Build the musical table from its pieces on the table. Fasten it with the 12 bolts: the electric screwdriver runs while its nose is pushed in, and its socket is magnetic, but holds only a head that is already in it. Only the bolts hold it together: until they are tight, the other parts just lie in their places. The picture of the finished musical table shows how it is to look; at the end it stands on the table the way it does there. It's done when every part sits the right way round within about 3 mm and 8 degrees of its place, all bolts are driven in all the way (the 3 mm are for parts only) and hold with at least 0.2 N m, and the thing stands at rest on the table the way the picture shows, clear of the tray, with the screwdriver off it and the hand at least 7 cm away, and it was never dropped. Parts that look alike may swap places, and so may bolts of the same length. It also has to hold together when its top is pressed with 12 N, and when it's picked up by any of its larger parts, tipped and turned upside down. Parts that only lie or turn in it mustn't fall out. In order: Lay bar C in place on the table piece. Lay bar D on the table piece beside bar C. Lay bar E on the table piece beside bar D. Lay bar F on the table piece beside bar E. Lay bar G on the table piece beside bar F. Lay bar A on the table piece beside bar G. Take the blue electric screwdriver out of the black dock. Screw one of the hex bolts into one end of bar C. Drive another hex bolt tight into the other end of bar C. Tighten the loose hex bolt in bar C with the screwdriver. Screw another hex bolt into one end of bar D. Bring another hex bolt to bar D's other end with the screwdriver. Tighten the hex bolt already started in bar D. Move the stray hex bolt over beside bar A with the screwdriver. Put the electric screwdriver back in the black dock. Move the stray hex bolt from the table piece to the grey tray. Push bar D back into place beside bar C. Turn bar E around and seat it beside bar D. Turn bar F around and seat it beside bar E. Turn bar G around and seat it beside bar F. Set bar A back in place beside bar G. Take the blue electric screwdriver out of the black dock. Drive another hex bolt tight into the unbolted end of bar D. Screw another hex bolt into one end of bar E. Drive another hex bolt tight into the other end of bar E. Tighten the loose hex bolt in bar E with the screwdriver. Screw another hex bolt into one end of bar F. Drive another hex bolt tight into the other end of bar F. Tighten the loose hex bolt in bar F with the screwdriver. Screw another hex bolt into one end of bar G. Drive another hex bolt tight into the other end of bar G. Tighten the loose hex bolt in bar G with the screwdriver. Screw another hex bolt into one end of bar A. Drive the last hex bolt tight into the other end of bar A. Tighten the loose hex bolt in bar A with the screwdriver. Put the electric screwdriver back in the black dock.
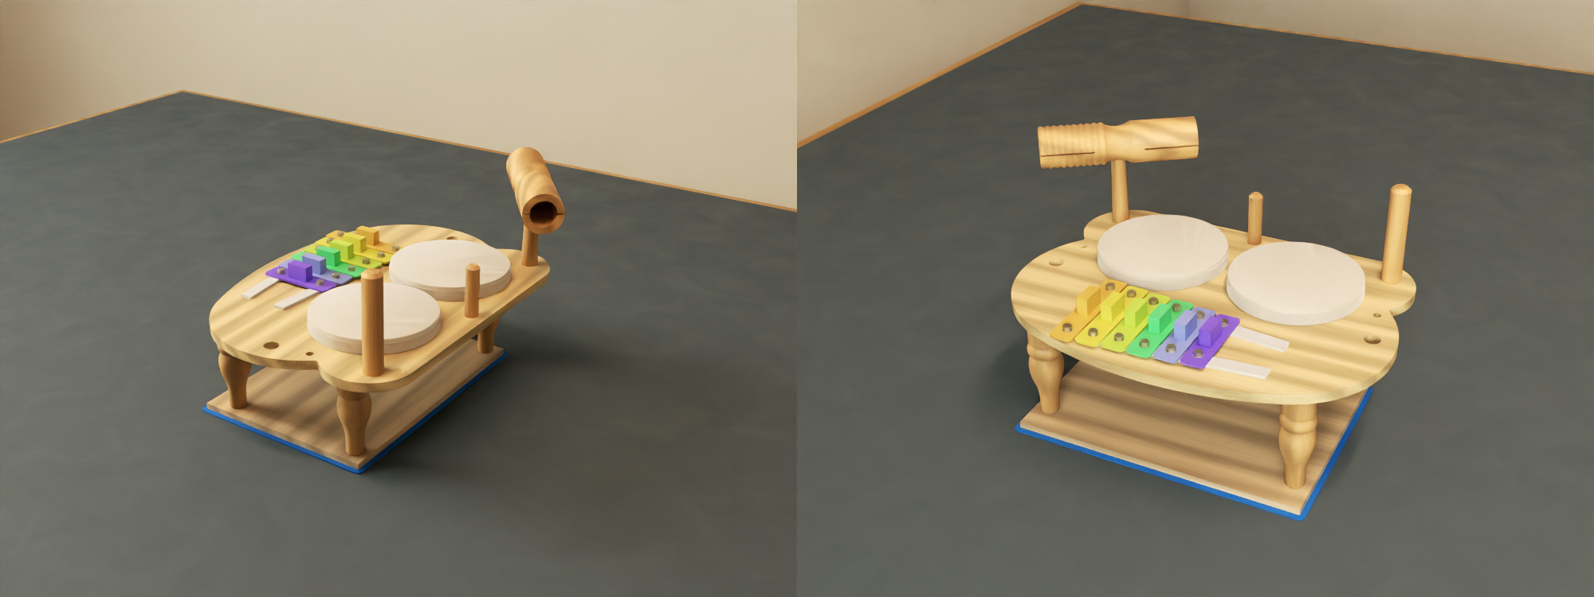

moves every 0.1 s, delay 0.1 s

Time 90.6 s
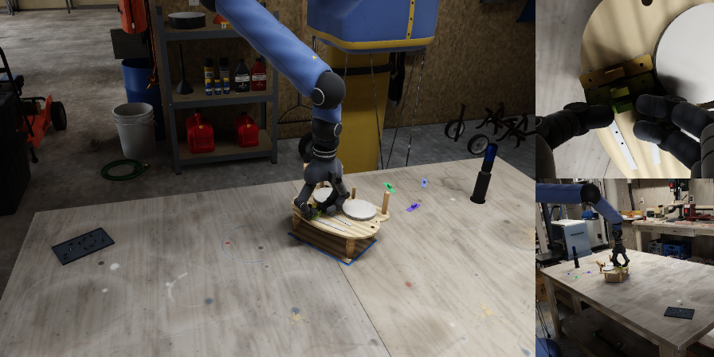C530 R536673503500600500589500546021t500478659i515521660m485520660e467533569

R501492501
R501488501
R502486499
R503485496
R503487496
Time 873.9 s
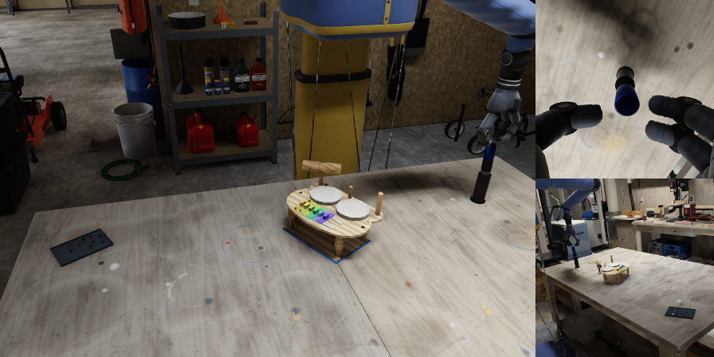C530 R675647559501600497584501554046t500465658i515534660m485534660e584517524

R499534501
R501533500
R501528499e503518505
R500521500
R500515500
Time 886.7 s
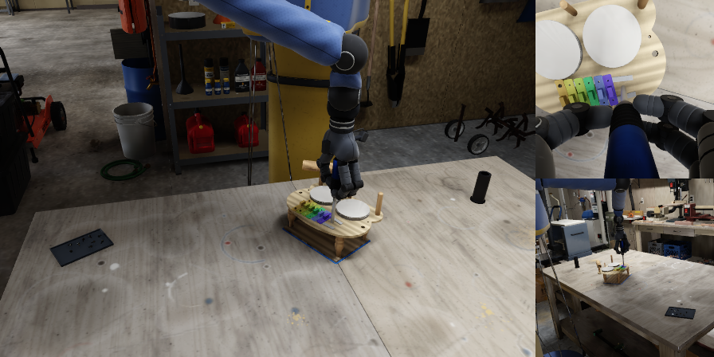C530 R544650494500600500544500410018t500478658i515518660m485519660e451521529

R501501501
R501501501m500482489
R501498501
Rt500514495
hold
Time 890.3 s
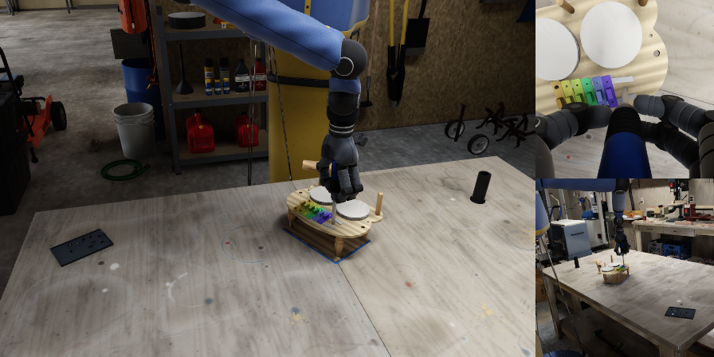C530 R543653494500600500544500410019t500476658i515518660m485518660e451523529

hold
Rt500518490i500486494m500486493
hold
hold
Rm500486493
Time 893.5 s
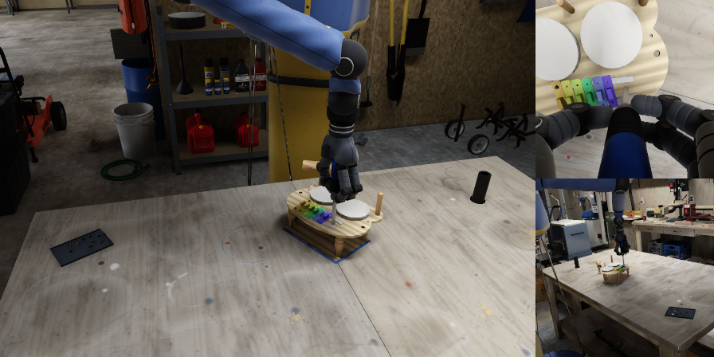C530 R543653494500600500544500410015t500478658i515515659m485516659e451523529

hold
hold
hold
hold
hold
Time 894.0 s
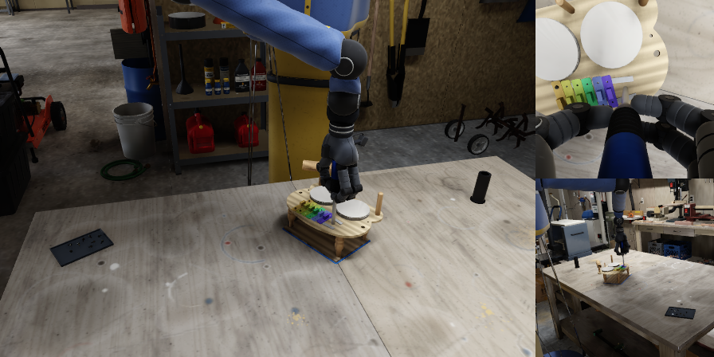C530 R543653494500600500544500410015t500478658i515515659m485516659e451523529

hold
hold
R499492501
R496482501500501500500
R483478500500502500500
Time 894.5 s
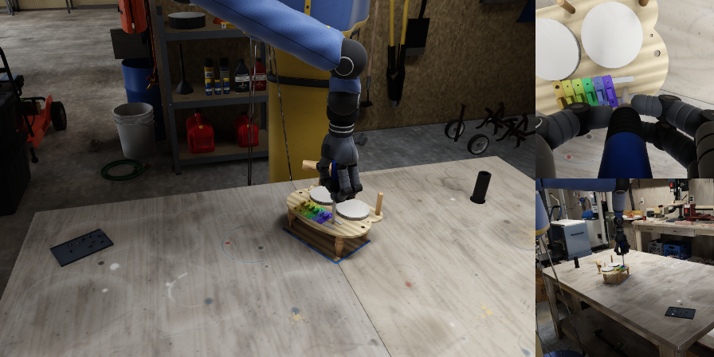C530 R543652494500600500544500410015t500478658i515515660m485516659e451522529

R467482501501503500500e468488504
R455490500501505500500
R450497499500506500500
R448502500500507500500e457499512
R450502500501508500500
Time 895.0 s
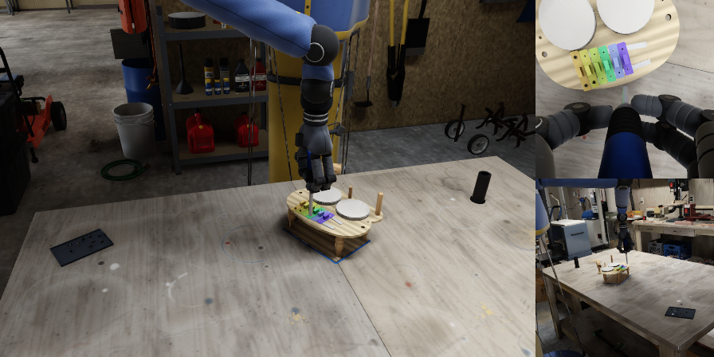C530 R524645494500600500537500407015t500478658i515515660m485516659e432518532

R451501500501508501500
R452501500500508501500e462500514
R451499499500509501500
R452499500501510500500e463499517
R452498499500510500500
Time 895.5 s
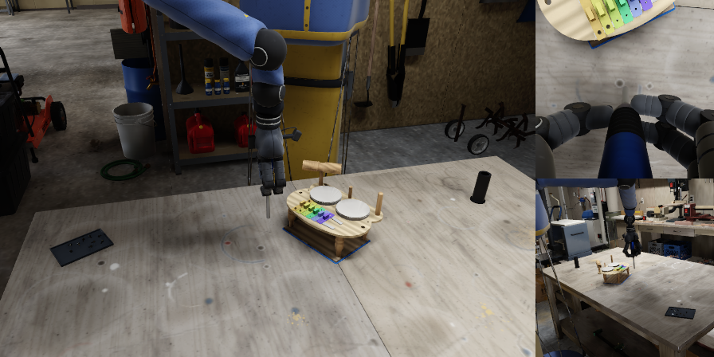C530 R496647494500600500522500402015t500478658i515515660m485516659e410517540

R450499498500510501500
R451499499500511501500e468499519
R453500500500511500500
R452501500500511500500e470500521
R451502500500511501500
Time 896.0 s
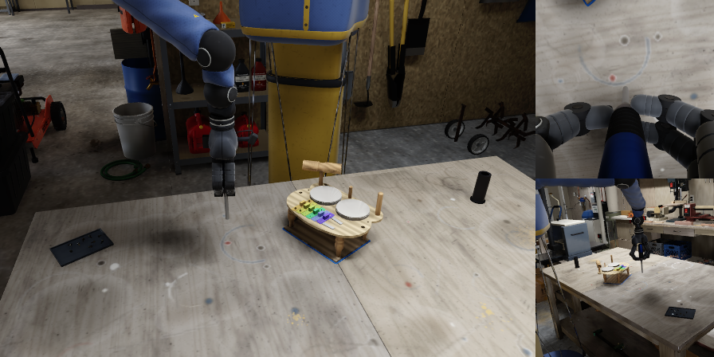C530 R469647493500600500502500400015t500478658i515515660m485516659e391516551

R451501499500511501500
R453502500500511501500e475502519
R453500498500511501500
R453499498500511500500e479500519
R452497498500511500500i500488494
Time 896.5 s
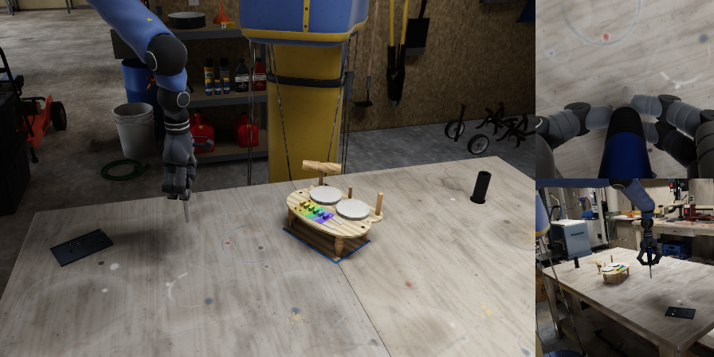C530 R441650492499600501481501402015t500478658i515515660m485516659e376516563

R451499500500511501500
R450501502500511501500e481501519
R448499501500510501500
R448499500500510500500
R449499499499510500500e486501517
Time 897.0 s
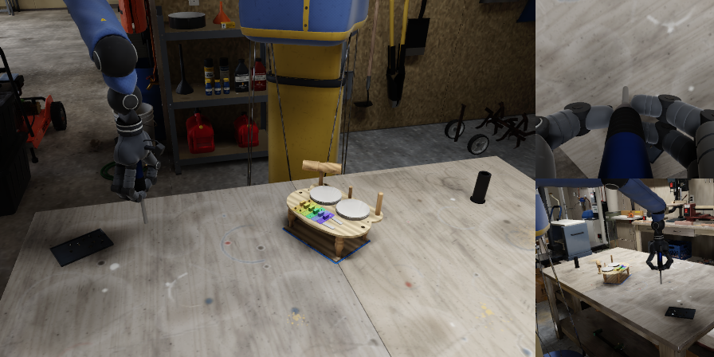C530 R410650492500600502459501409015t500478658i515515660m485516659e363515576

R450501500499509501500
R450500499500508501500t500518488
R450502500500508501500e492503510
R452501500499508501500
R453505501500508501500
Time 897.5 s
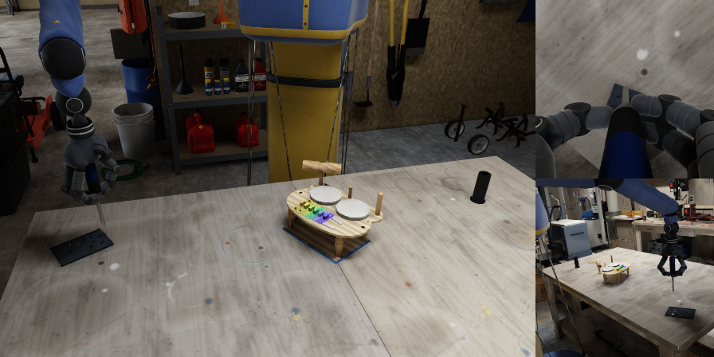C530 R384652491500600502446501416015t500479658i515515660m485516659e358515583

R453510501500507501500e500509502
R463518499499505501500
R477522498499504501500
R490523500
R497518501499501501500
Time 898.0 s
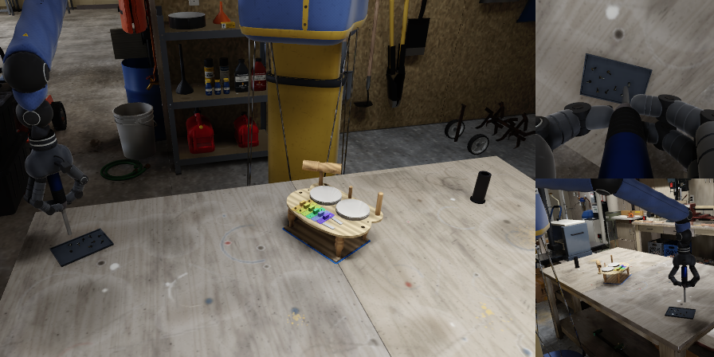C530 R361662490500600502436502423015t500479658i515515660m485516659e358522584

R501509502
R501501502
hold
hold
hold
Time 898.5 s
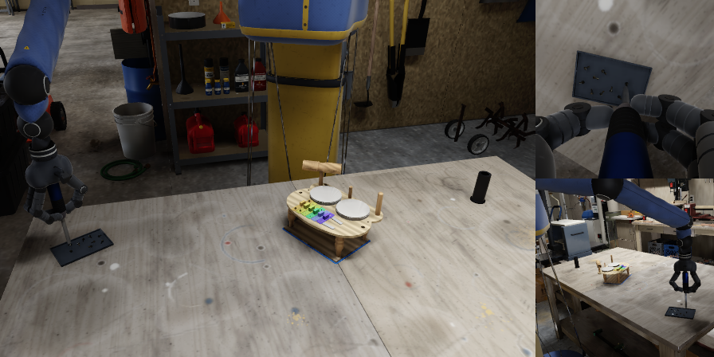C530 R361666491499600501435500424015t500479658i515515660m485516659e358524585

hold
hold
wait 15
R501492502
R501484505e499492500
R501482507500496500500
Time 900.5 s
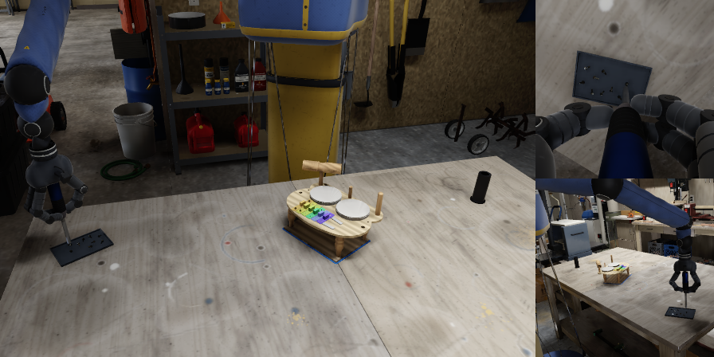C530 R361665491499600501435500424015t500479658i515515660m485516659e357524585

R502489506501487500500
R502497506501481500500
R501498503500478500500
R500499504500477499500
R500498504500476499500i500488495e502494495
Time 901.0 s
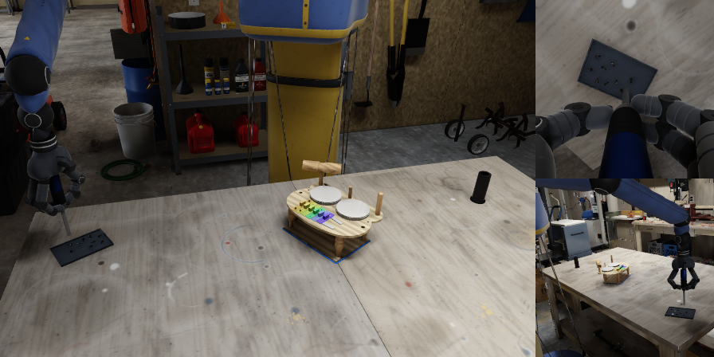C530 R361662493499600501461501408015t500479658i515515660m485516659e355518586

R500498505500476500500
R501498504500477500500
R501498504500477500500
R501500504500476500500
R501500503500477500500e504495494
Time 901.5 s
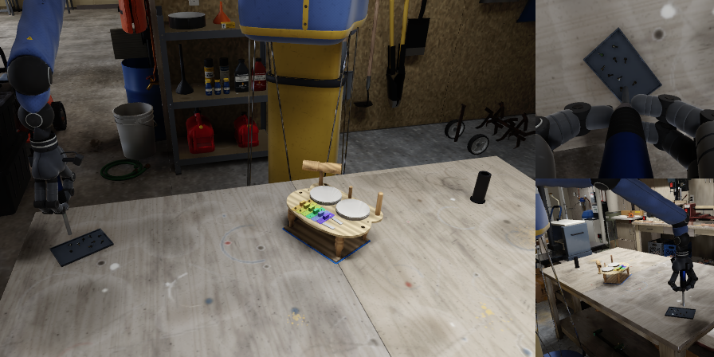C530 R360662495499600501501501400015t500479658i515515660m485516659e355515586

R500499503500477501500
R501499503500478500500
R501499504500481500500
R500501504499486500500e501507500
R500505504500493500500e500514502
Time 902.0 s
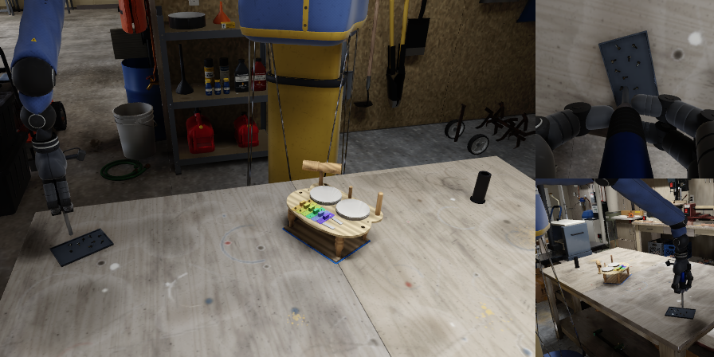C530 R360664497499600501542501409015t500479658i515515660m485516659e355511585

R500506504500498500500
hold
hold
hold
hold
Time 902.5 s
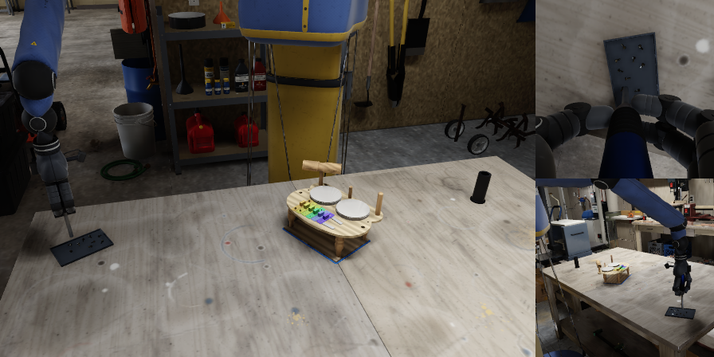C530 R359666498499600500548501412015t500479658i515515660m485516659e355514586

hold
hold
hold
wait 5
R502497501500499500500
hold
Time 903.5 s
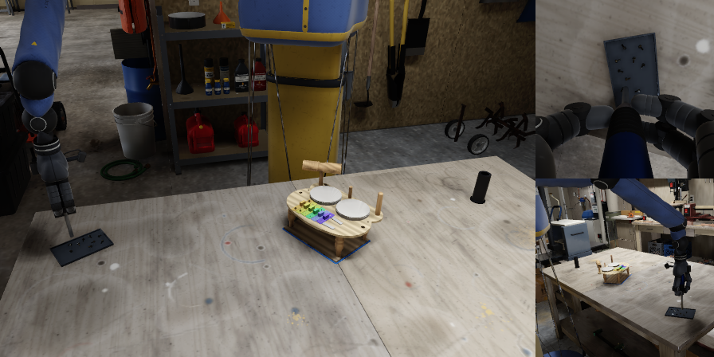C530 R360666498499600500547501412015t500479658i515515660m485516659e355514586

hold
Rm500486494
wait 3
R501498501
R502499501
R504501502
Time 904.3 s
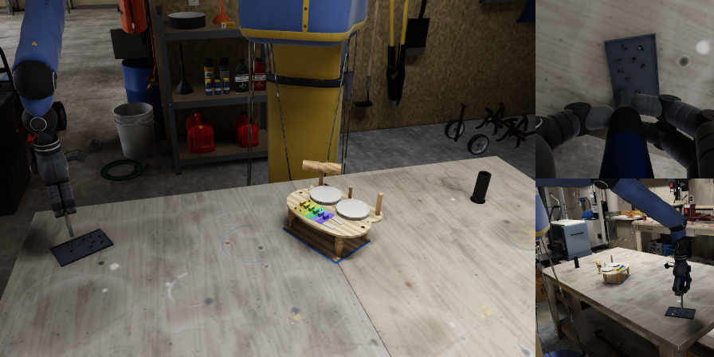C530 R360666498499600500548501412015t500479658i515515660m485516660e355514586

R505502502
R505502502m500486493
R504501502
R504501503
R504501503
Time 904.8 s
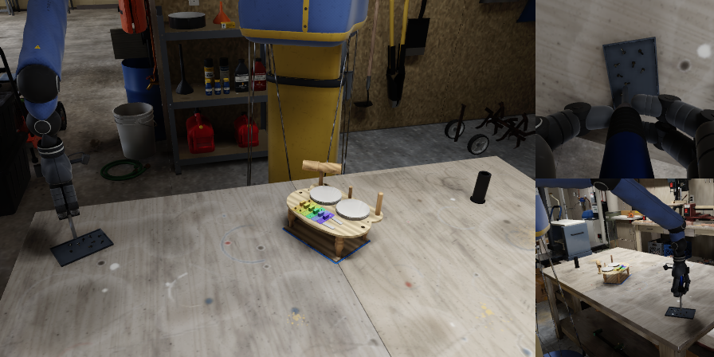C530 R361668498499600500548501412015t500479658i515515660m485516660e355515586

R504502502
R503502501
R502502501
R502501501
R501501501
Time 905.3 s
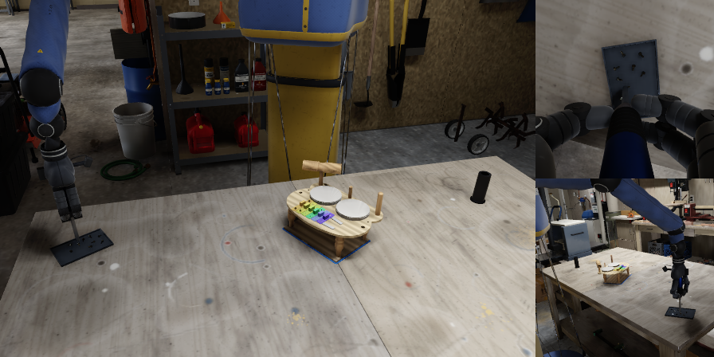C530 R362671499499600500548501412015t500479658i515515660m485516660e355517586

R501501501
R501501501
R501500501
R501499502
R501499501
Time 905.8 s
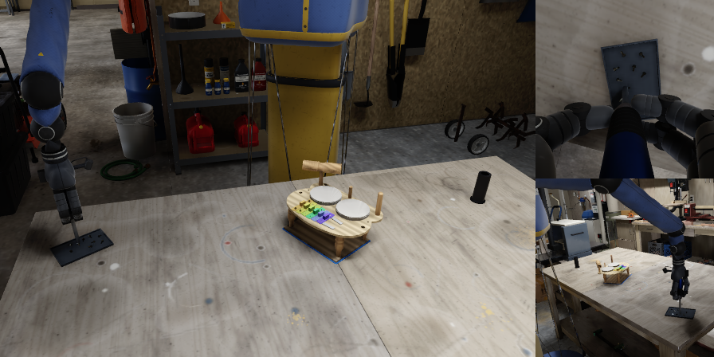C530 R362673499499600500548501412015t500479658i515515660m485516660e356518586

R501499501
R501499501
R501500501
R501497501
Rt500518488
hold
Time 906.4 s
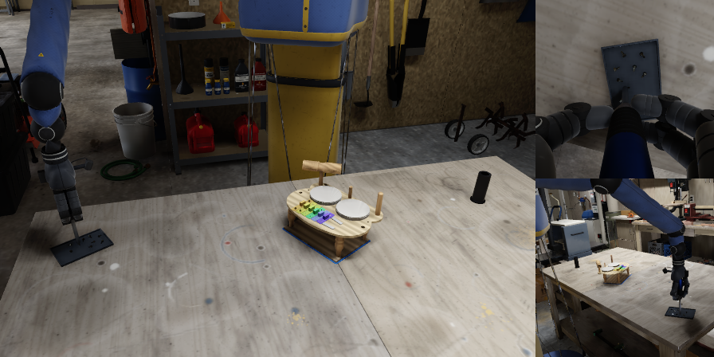C530 R362673499499600500548501412015t500479658i515515660m485516660e356519586

hold
hold
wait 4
R501499501
R501499500500501500500
R501499498500502500500
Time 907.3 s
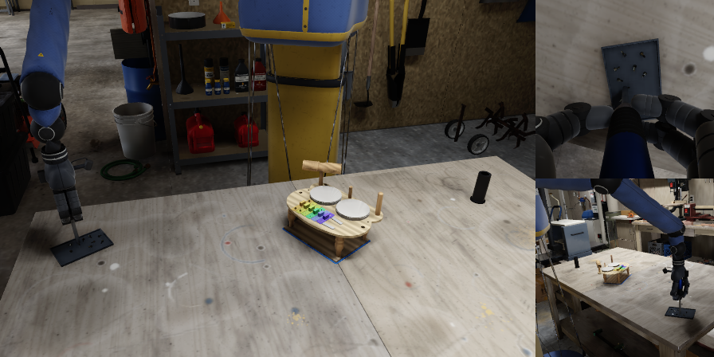C530 R362673499499600500548501412015t500479658i515515660m485516660e356519586

R501499495500505501500
R501499492500510501500
R501499490499515500500
R500499490499519500500
R500499491500521500500
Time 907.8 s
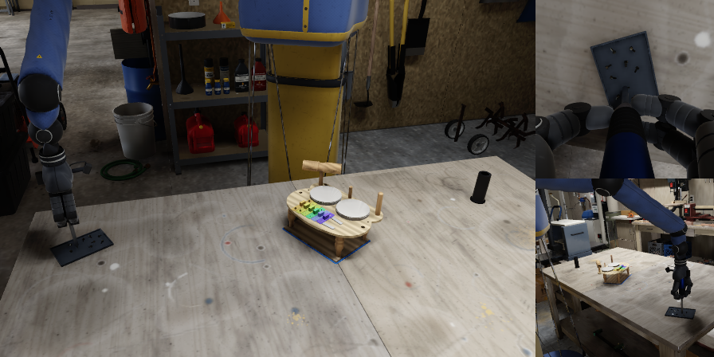C530 R362673495499600500534501406015t500479658i515515660m485516660e357521584

R501499492500522501500e509512491
R502499491500522501500
R502499492499522500500
R501499492499522500500
R500498493500522500500
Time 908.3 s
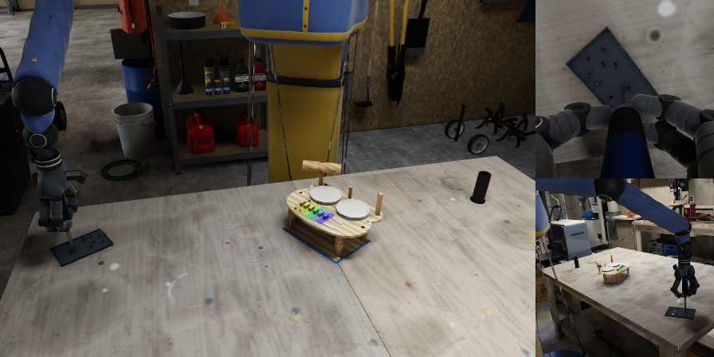C530 R362673490499600501493501400015t500479658i515515660m485516660e360526582

R501498492500522501500e510511491
R501498491499522501500
R501498489499522500500
R501498488500521500500
R501498488500517501500
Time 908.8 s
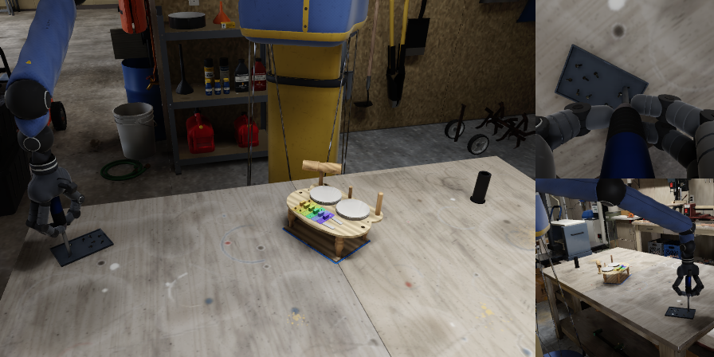C530 R362673485500600501453501412015t500479658i515515660m485516660e363531579

R500497490
R499496492499502500500
R499497495
R499497497e510502490
R500497497
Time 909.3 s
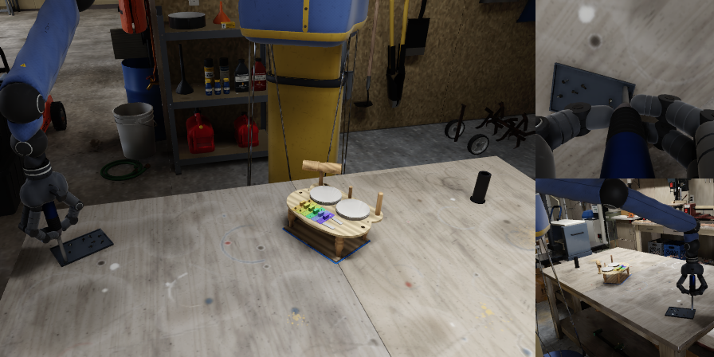C530 R361673479500600501439501420015t500479658i515515660m485516660e367534575

R500498496
R501499499500500501500
hold
hold
hold
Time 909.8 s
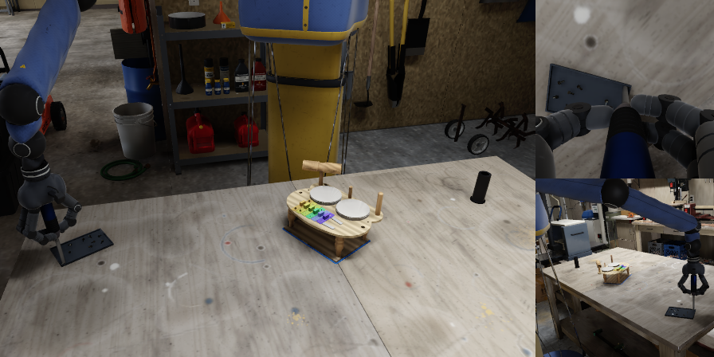C530 R360673478499600501440501420015t500479658i515515660m485516660e369533573

hold
hold
R501495501500502500500
R501491502500505500500
R502488503500510500500
R503490505500517500500
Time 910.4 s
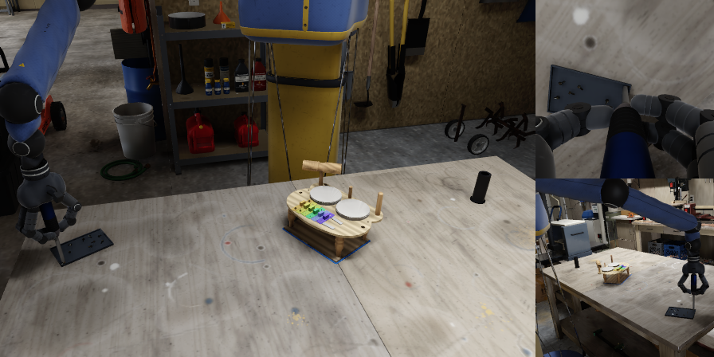C530 R360672478500600501437501423015t500479658i515515660m485516660e369533574

R501494508497521498500e491504511
R497497514492521494500
R494498519487519491500
R495500521484517491500e460511563
R498501520483517491500
